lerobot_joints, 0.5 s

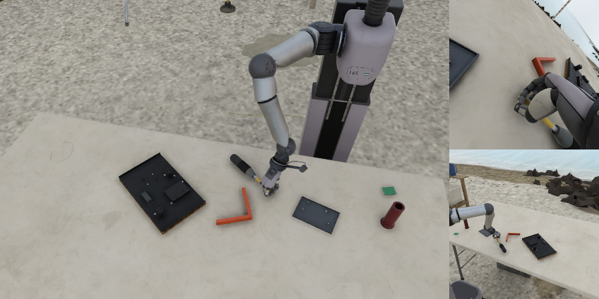R joints 98 42 26 101 32 42 -39, 469 -244 11, -2 15 -99, 79 -61 -11, 0, tips 15 33 90, 16 45 91, 5 37 57, -8 34 51. Torso joints 829. Base. Camera 1230 -253 1125, -64 -15 -76, -21 98 -1
{"j1.pos": 97.8, "j2.pos": 42.0, "j3.pos": 26.3, "j4.pos": 101.4, "j5.pos": 31.8, "j6.pos": 42.4, "j7.pos": -38.8, "grip.pos": 0, "thumb_x.pos": 15.4, "thumb_y.pos": 33.1, "thumb_z.pos": 90.3, "index_x.pos": 15.8, "index_y.pos": 44.6, "index_z.pos": 90.9, "middle_x.pos": 5.5, "middle_y.pos": 36.8, "middle_z.pos": 57.2, "ring_x.pos": -8.5, "ring_y.pos": 34.2, "ring_z.pos": 51.1, "t1.pos": 828.8, "forward.pos": 0.0, "left.pos": 0.0, "turn_left.pos": 0.0}

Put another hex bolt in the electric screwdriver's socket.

{"j1.pos": 89.0, "j2.pos": 39.1, "j3.pos": 28.8, "j4.pos": 103.8, "j5.pos": 11.3, "j6.pos": 66.8, "j7.pos": -23.7, "grip.pos": 0, "thumb_x.pos": 15.0, "thumb_y.pos": 34.5, "thumb_z.pos": 89.7, "index_x.pos": 15.9, "index_y.pos": 42.7, "index_z.pos": 89.7, "middle_x.pos": 5.4, "middle_y.pos": 36.9, "middle_z.pos": 56.7, "ring_x.pos": -8.5, "ring_y.pos": 34.2, "ring_z.pos": 51.2, "t1.pos": 828.8, "forward.pos": 0.0, "left.pos": 0.1, "turn_left.pos": 0.0}
